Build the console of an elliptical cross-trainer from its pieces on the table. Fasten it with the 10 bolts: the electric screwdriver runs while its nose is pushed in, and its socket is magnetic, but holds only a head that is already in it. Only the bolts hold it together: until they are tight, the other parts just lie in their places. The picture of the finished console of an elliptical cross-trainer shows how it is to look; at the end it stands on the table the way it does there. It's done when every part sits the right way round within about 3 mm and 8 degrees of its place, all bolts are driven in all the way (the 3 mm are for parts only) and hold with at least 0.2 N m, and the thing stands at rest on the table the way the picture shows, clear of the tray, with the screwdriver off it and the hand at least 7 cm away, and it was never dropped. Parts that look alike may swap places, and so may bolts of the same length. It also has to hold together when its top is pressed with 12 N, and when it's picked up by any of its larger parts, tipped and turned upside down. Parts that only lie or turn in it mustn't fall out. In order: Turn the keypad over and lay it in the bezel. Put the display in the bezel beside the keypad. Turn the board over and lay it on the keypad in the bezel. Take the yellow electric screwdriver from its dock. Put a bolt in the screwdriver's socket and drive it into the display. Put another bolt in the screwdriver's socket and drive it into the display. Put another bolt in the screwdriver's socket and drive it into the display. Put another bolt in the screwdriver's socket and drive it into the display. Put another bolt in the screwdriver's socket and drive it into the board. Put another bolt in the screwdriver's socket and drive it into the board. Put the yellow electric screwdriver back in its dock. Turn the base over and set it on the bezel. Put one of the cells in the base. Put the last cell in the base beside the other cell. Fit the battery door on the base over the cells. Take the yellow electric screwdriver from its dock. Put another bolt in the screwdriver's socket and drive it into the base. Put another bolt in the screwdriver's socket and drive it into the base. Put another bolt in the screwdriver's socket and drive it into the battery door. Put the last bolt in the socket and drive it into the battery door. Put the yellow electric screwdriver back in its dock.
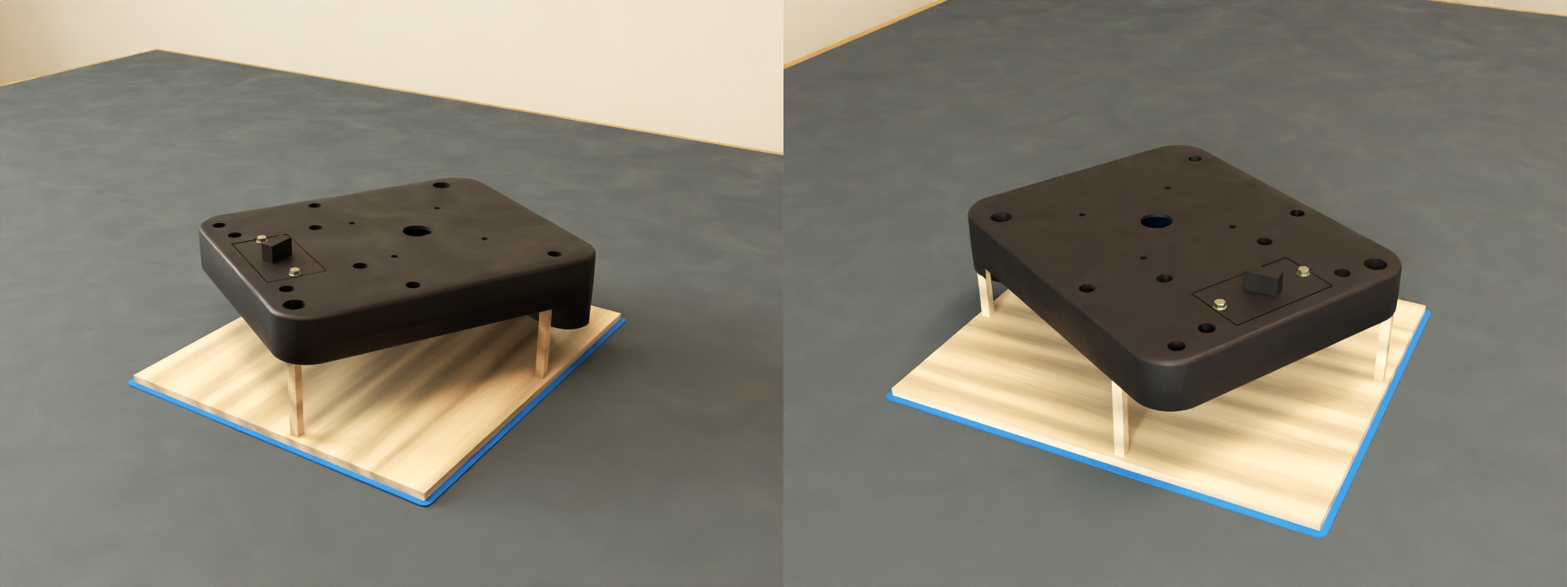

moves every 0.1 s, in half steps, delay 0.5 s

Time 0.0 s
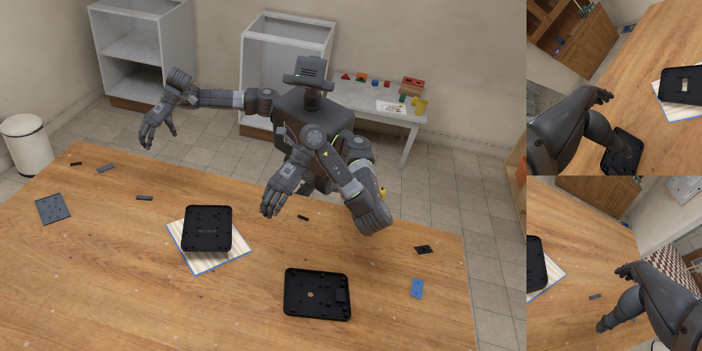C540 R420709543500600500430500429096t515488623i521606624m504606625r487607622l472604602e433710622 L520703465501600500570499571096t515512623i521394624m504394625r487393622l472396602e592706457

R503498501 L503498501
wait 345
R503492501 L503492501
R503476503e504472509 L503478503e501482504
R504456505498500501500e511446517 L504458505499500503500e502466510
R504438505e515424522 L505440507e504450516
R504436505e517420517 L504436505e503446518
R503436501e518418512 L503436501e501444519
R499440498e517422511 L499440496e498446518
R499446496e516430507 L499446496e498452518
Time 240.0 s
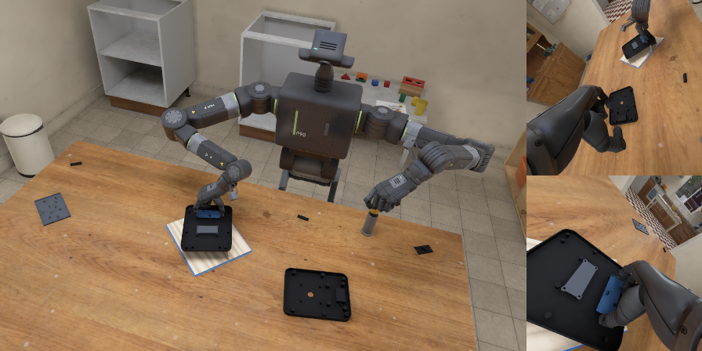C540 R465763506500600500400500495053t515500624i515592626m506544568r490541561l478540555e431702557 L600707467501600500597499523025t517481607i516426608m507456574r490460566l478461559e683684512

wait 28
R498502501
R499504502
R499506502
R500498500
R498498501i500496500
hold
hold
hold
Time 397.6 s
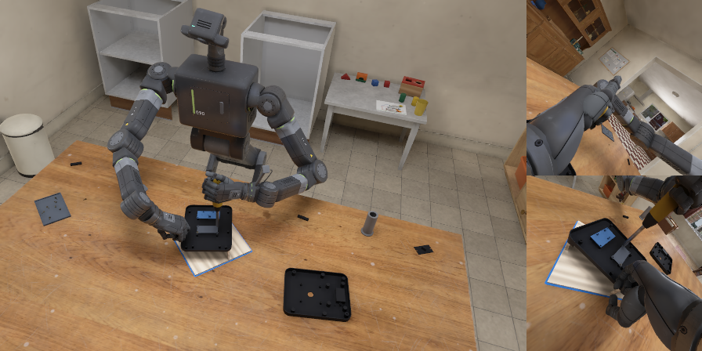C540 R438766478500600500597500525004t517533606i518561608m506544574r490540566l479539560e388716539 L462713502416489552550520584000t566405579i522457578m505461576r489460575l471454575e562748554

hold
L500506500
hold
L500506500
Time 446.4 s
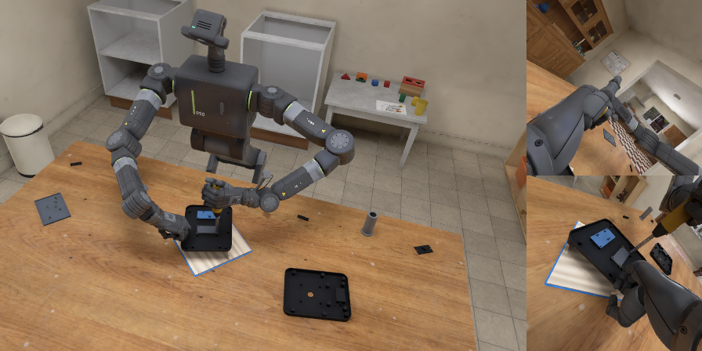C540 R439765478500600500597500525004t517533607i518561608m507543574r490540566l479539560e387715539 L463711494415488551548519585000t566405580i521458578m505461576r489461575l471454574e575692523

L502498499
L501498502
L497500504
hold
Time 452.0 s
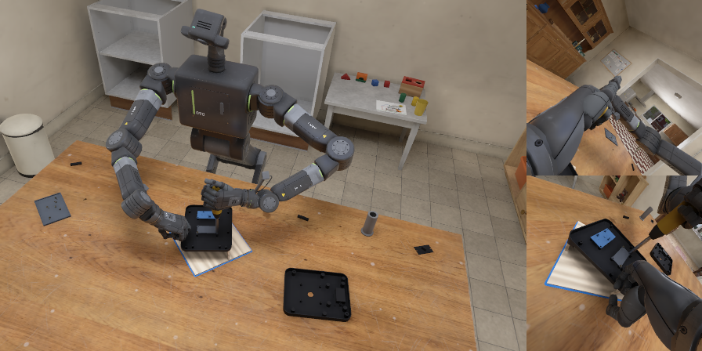C540 R439765479500600499597500525004t517533607i518561608m507543574r490540566l479539560e387715539 L462714494415489551548520585000t566405580i521459577m505462575r489462575l471455574e576701527

L500508500
hold
hold
hold
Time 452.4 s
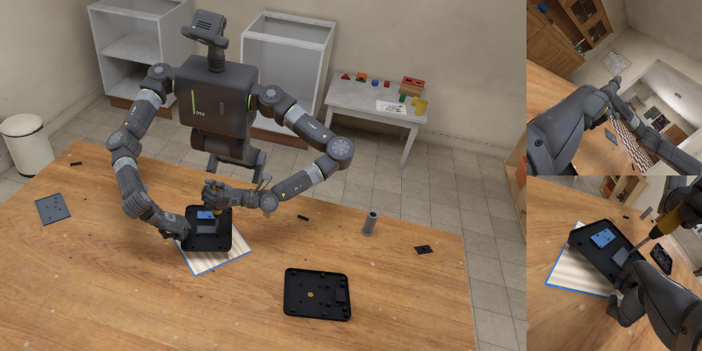C540 R439765479500600499597500525004t517533607i518561608m507543574r490540566l479539560e387715539 L462714494415489551548520585000t566405580i521459577m505462575r489462575l471455574e576701527

L500508500
hold
hold
Ri499500501
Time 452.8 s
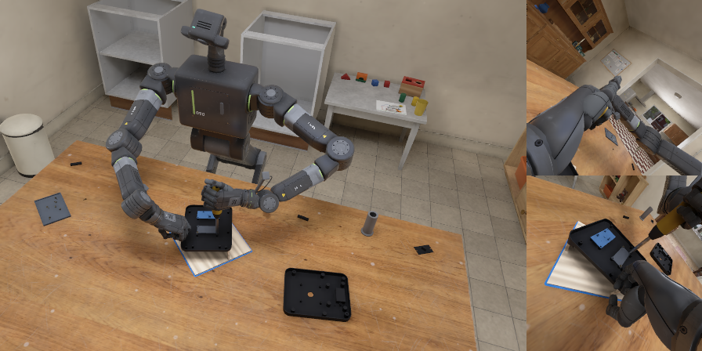C540 R439765479500600499597500525004t517533607i518561608m507543574r490540566l479539560e387715539 L462714494415489551548520585000t566405580i521459577m505462575r489462575l471455574e576701527

hold
L500508500
hold
hold
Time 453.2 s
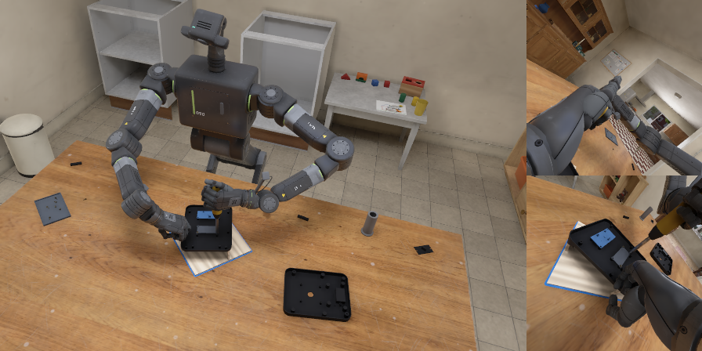C540 R439765479500600499597500525004t517533607i518561608m507543574r490540566l479539560e387715539 L462714494415489551548520585000t566405580i521459577m505462575r489462575l471455574e576702527

L499508503
hold
Ri500501500
Ri500501499 L500508500
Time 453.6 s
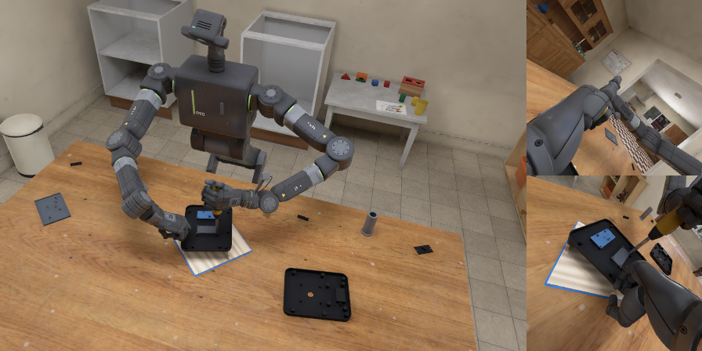C540 R439765479500600499597500525004t517533607i518560608m507543574r490540566l479539560e387715539 L462714494415489551548520585000t566405580i521459577m505462575r489462575l471455574e576702527

hold
hold
hold
Ri500500501
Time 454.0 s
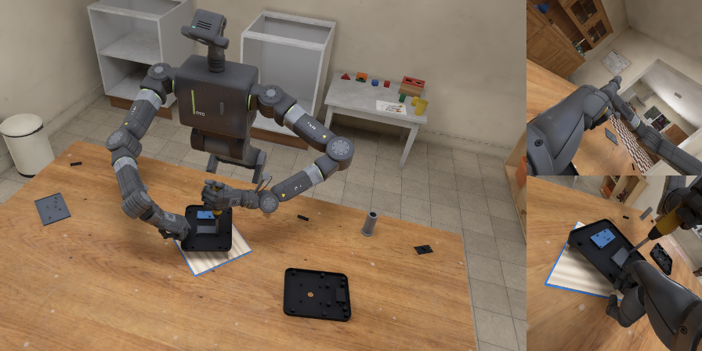C540 R439765479500600499597500525004t517533607i518560608m507543574r490540566l479539560e387715539 L462714494415489551548520585000t566405580i521459577m505462575r489462575l471455574e576702527

L500508500m500500494
hold
Li500500495
hold
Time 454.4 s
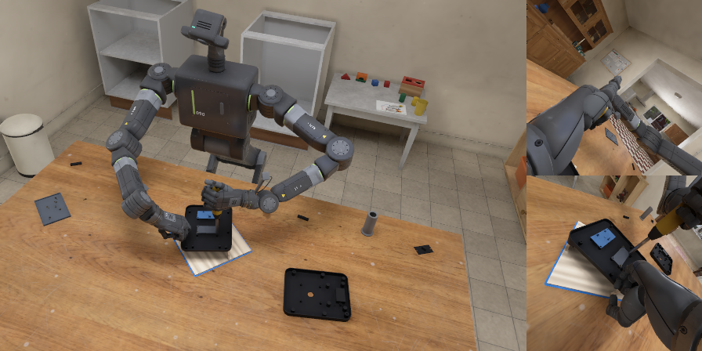C540 R439765479500600499597500525004t517533607i518561607m507543574r490540566l479539560e387715539 L462714494415489551548520585000t566405580i521459577m505461575r489461575l471455574e576702527

hold
hold
Ri500499500
hold
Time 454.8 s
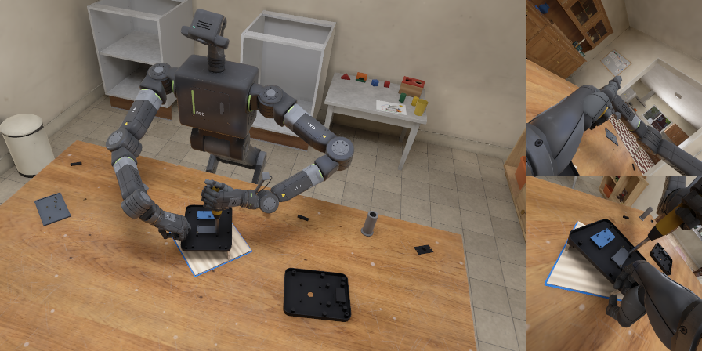C540 R439765479500600499597500525004t517533607i518561608m507543574r490540566l479539560e387715539 L462714494415489551548520585000t566405580i521459577m505462575r489461575l471455574e576702527

Le504570532
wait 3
Ri499501500
Ri500501500
hold
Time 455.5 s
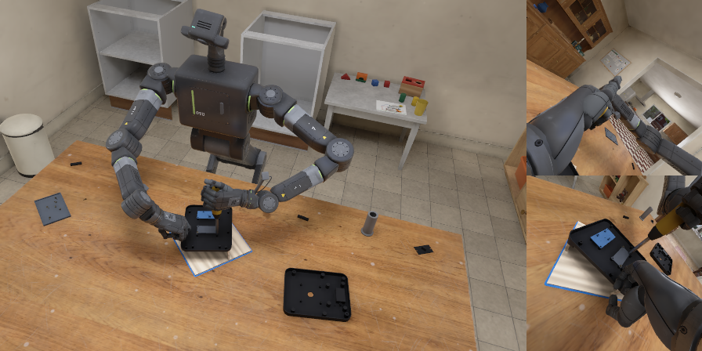C540 R439765478500600499597500525004t517533607i518560608m507543574r490540566l479539560e387715539 L462714494415489551549520585000t566405580i521459577m505462575r489461575l471455574e576708530

hold
hold
hold
hold
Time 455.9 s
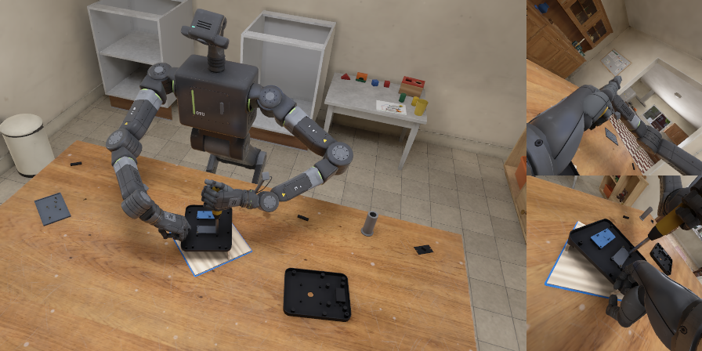C540 R439765479500600499597500525004t517533607i518560608m507543574r490540566l479539560e387715539 L462714494415489551548520585000t566405580i521459577m505462575r489462575l471455574e577710531

hold
L500500500
Ri499501500 L500464500
L498426501
L498408501i501500495
R497492504i499500500 L497416504
R497476504i500499500 L498442505
R496458505503504501500 L498458505i500500495
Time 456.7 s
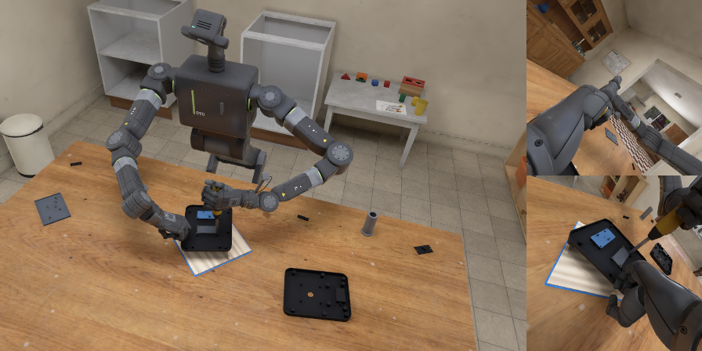C540 R439765478500600499597500525004t517533607i518560608m507543574r490540566l479539560e387715539 L462714494415489551548520585000t566405580i521459577m505462575r489462575l471455574e577709531

R483450511510518510500 L499472503
R469458519518532517500 L499478503
R459474525525542525500
R456492524526546527500 L497494504
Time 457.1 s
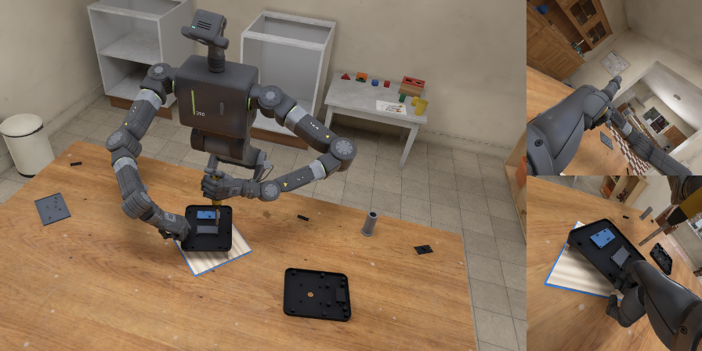C540 R439765478500600500597500525004t517533607i518561608m507543574r490540566l479539560e386715539 L462699494415488551548519586000t566405580i522460576m505462575r489462575l471455574e579703531

R454504525527548529500 L499496503
R454506525526550527500
R452506526526550527500e471488509
R452504526523550526500
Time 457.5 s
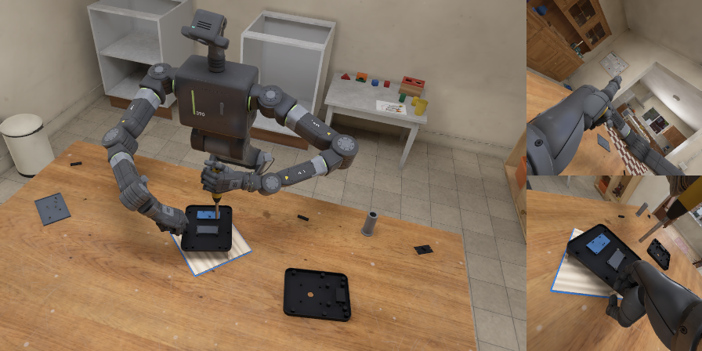C540 R435757481493599508599506512004t517533607i518560608m507543574r490540566l479539560e381711540 L462694494415488551548519586000t566405580i522460576m505462575r489462575l471455574e579702531

R450506525521550527500
R452506524519550526500
R450506525519552526500
R451506527517554527500
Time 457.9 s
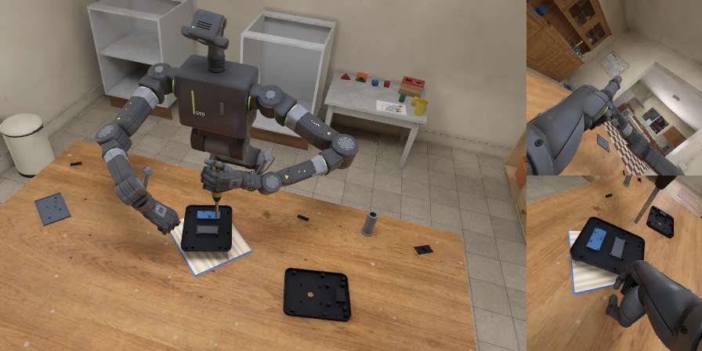C540 R426757486481594530595524482004t517533607i518560608m507543574r490540566l479539560e376710542 L462694494415488551548519586000t566405580i522460576m505462575r489462575l471455574e579701531

R451506527517554527500
R452506526514554526500
R452504526512554526500
R452504528512554526500
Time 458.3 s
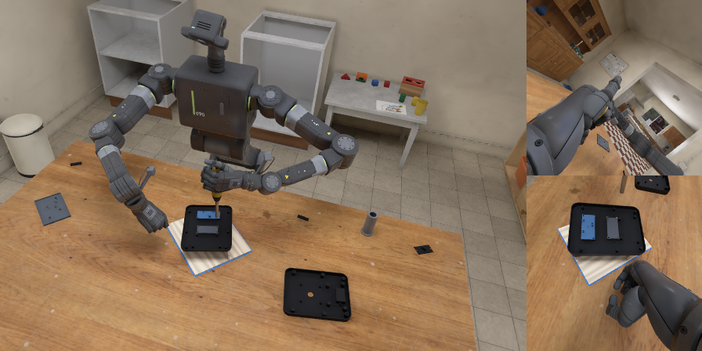C540 R417758491479584549579545458004t517533607i518560608m507543574r490540566l479539560e370709544 L462694494415488551548519586000t566405580i522460576m505462575r489462575l471455574e579702531

R450506529512554526500e468490522
R450508529510554527500
R449504528508554527500
R451502527505554527500
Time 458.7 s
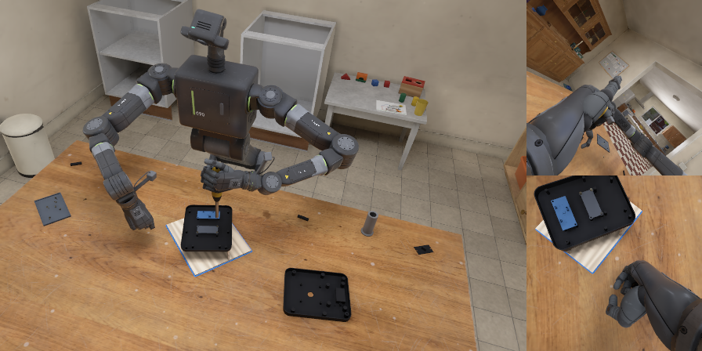C540 R408759497486575565550562439004t517533607i518560608m507543574r490540566l479539560e364708548 L462694494415488551548519586000t566405580i522460576m505462575r489462575l471455574e579702531

R449502528505554527500
R447504528504556528500
R448504530504556528500
R451502531503554526500
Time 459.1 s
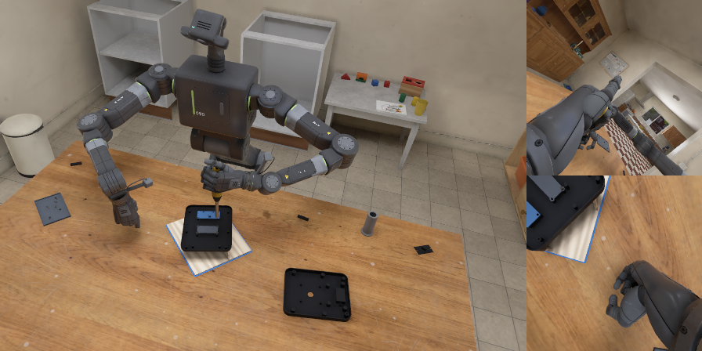C540 R399760502498569573514572432004t517533607i518560608m507543574r490540566l479539560e357707553 L462694494415488551548519586000t566405580i522460576m505462575r489462575l471455574e579701531

R452502533501554527500
R452504533499554528500
R450504534499554528500e473490530
R450502534497556529500
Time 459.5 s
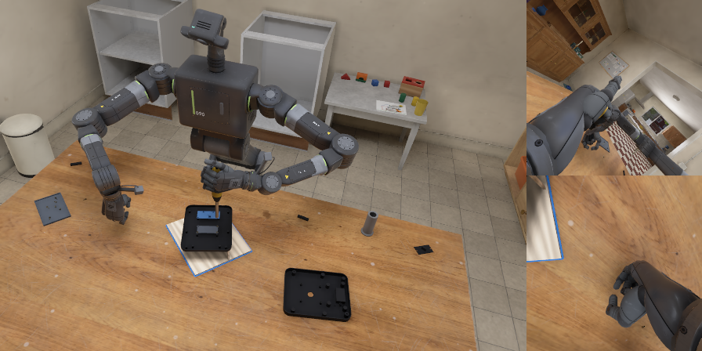C540 R390761507513567573476573436004t517533607i518560608m507543574r490540566l479539560e351706558 L462694494415488551548519586000t566405580i522460576m505462575r489462575l471455574e579701531

R450500534497556529500e473484530
R450502534496554530500e475478529
R451502531493552529500
R453502530493554529500
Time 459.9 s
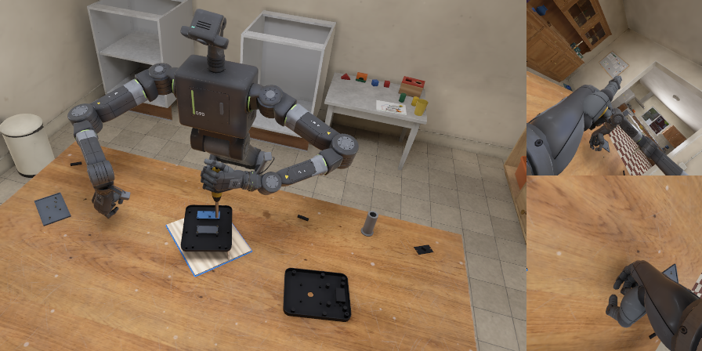C540 R381762513526571565443566451004t517533607i518560608m507543574r490540566l479539560e346705564 L462694494415488551548519586000t566405580i522460576m505462575r489462575l471455574e579701531

R454504532493554529500e480482527
R452502533491554530500
R452500533489552531500e481480528
R454502534489552531500e485482526
